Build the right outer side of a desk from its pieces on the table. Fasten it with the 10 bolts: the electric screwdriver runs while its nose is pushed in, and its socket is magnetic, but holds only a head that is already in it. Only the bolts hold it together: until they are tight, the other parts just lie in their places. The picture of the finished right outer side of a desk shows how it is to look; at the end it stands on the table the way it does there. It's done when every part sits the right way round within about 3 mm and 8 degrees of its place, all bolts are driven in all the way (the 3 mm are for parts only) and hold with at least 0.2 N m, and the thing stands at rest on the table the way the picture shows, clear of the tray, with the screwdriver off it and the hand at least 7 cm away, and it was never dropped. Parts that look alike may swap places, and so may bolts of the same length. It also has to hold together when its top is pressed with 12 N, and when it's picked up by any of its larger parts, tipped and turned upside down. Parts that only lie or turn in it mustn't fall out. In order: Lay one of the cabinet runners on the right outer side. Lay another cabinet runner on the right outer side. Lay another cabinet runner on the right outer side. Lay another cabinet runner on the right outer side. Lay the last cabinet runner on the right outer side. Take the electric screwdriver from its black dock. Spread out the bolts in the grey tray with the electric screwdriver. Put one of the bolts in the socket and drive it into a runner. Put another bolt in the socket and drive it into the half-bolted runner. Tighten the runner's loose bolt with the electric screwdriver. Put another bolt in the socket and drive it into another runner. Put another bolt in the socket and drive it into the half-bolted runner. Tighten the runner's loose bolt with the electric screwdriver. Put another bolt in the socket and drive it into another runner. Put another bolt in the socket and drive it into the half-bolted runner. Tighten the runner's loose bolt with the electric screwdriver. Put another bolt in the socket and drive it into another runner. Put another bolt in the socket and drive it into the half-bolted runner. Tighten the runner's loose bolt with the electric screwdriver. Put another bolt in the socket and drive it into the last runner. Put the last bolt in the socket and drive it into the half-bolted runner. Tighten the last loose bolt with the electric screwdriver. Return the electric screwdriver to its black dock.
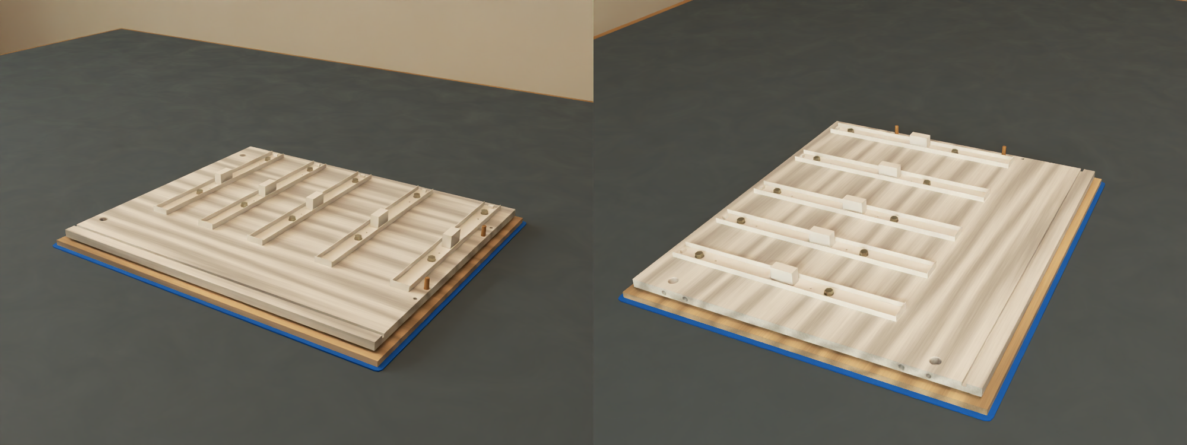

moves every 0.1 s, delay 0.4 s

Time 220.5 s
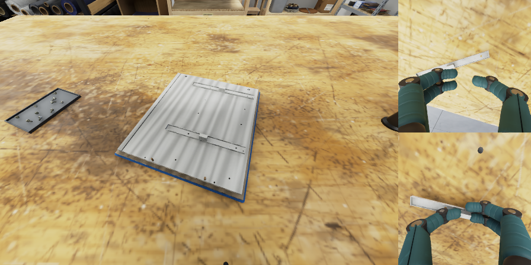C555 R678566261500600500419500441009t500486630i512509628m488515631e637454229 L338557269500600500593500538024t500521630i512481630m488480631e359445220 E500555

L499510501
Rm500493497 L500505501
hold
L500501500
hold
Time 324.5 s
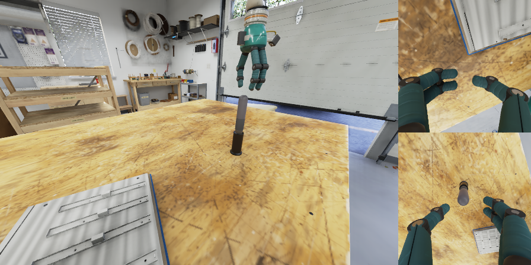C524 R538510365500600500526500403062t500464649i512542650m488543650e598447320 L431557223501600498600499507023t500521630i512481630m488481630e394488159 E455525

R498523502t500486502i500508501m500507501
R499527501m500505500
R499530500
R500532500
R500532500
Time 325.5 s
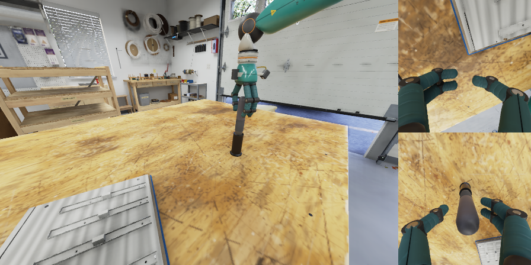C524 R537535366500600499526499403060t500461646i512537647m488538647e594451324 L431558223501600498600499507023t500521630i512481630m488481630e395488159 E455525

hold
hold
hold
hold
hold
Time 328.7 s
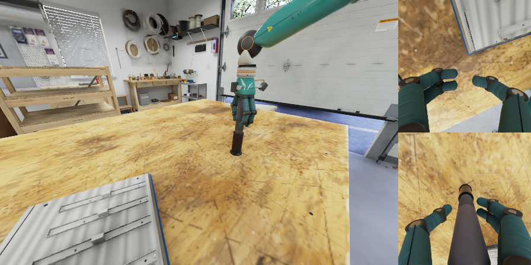C524 R537543366500600500526500403047t500467646i512531647m488531647e591452326 L431557223501600498600499507023t500521630i512481630m488481630e395488159 E455525

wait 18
Rt500501500i500499500
Rt500505499i500496499m500497499
R500502499t500510498i500491498m500492499
R501502499500500501500t500519494i500484496m500485497
Rt500527489i500478493m500478493
Rt500523490i500480493m500480493
Rt500522490i500479493m500480493
Rt500522490
hold
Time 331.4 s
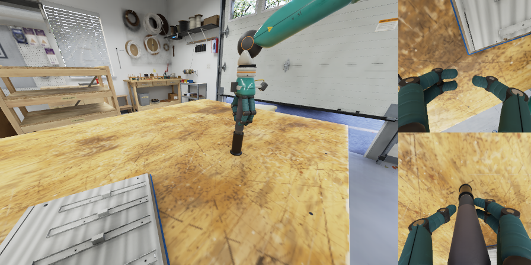C524 R537543366500600500526500403026t500479643i512522645m488523645e592452326 L431557223501600498600499507023t500521630i512481630m488481630e395488159 E455525

hold
hold
hold
hold
hold
hold
hold
hold
hold
hold
hold
hold
hold
hold
Ri500479492
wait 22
L500500500
R500500500 L497500498
R500495500 L493500494
R500484501 L483500485
R501473501 L473499475
R500465500 L465499465
R500463499 L463499461
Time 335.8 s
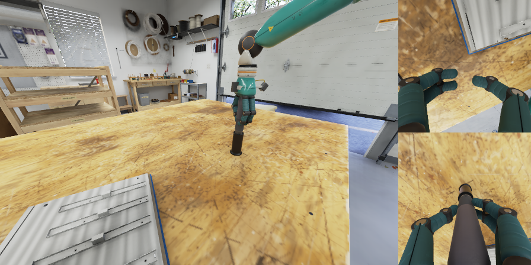C524 R537543366499600500526500403022t500481643i512520645m488520645e592452326 L430557222501600498600499507023t500521630i512481630m488481630e395487159 E455525

R500463500 L464500461
R500465500 L466501463
R500467500 L464501463
R499470500 L463500463
R499479500 L465499464
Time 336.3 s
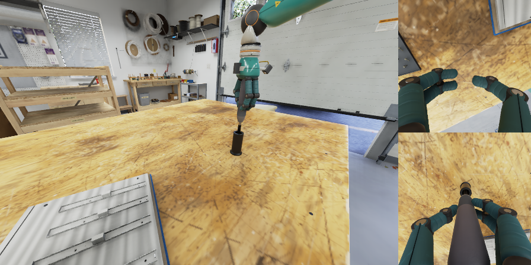C524 R538527366499600500526500403022t500481643i512520645m488520645e596449323 L414556206501600498600499507023t500521630i512481630m488481630e398476140 E455525

R499488500 L469499468
R500495500 L479500479
L488501490
L495501497
hold
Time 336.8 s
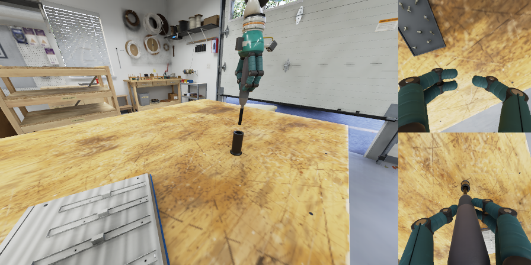C524 R538513366499600500526500403022t500481643i512520645m488520645e597447321 L395556187501600498600499507023t500521630i512481630m488481630e407462125 E455525

L500500500
hold
hold
hold
hold
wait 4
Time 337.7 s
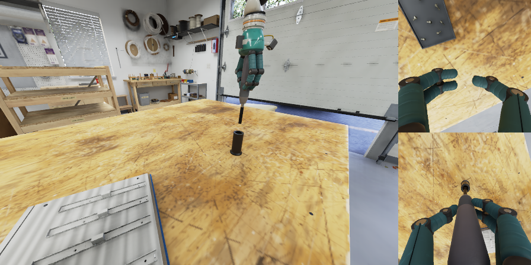C524 R538512366499600500526500403022t500481643i512520645m488520645e597447321 L391556182501600498600499507023t500521630i512481630m488481630e409459123 E455525

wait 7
Rt500522490
hold
hold
hold
hold
E506502
E526509
E556519
E591530
E619540
E637546
E641547
E632544
E611537
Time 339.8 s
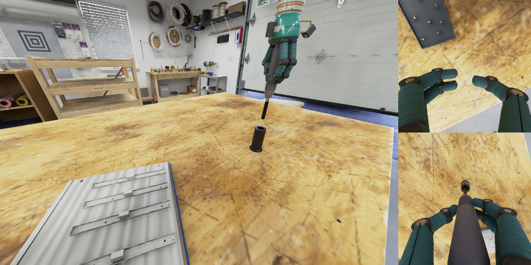C527 R554507357499600500512500401022t500481643i512520645m488520645e607442304 L382551196501600498600499493023t500521630i512481630m488481630e392454134 E466529

E578526
hold
hold
Ri500479491
hold
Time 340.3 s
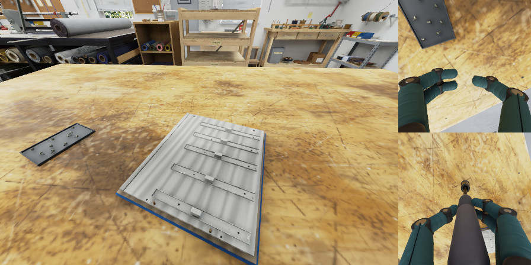C541 R630504293499600500444500417022t500481643i512520645m488520645e635438218 L395548283499600498571499430023t500521630i512481630m488481630e362450230 E506542

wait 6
B500501500
B500503500
B500507500
B500512500
B500516500
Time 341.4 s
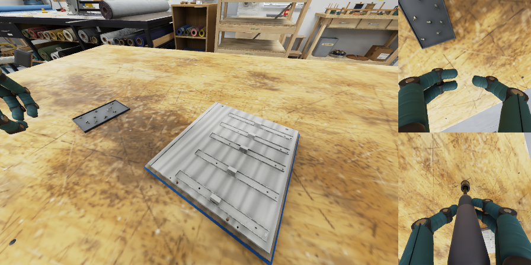C545 R637507265499600501429500430022t500481643i512520645m488520645e627441190 L404551301499600498556499417023t500521630i512481630m488481630e361454256 E515545

B500519500
B500522501
B499526501
B499529500
B500531500
